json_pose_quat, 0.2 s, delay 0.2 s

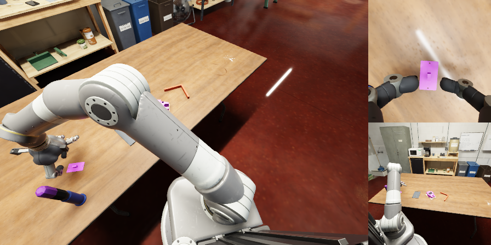R 342 627 72, 1 20 -98, 100 -3 0, 32, tips 0 -29 158, 30 125 156, 0 26 160, -30 122 159. Base. Camera 10 143 723, 56 -11 -82, -19 -98 0
{"arm": {"position": [0.342, 0.627, 0.072], "rotation": [0.069, -0.715, -0.692, -0.074], "gripper": 0.032, "thumb": [0.000, -0.029, 0.158], "index": [0.030, 0.125, 0.156], "middle": [0.000, 0.026, 0.160], "ring": [-0.030, 0.122, 0.159]}, "base": [0.000, 0.000, 0.000]}

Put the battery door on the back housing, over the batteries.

{"arm": {"position": [0.344, 0.628, 0.063], "rotation": [0.063, -0.722, -0.685, -0.080], "middle": [0.000, 0.027, 0.160], "ring": [-0.030, 0.126, 0.155]}}
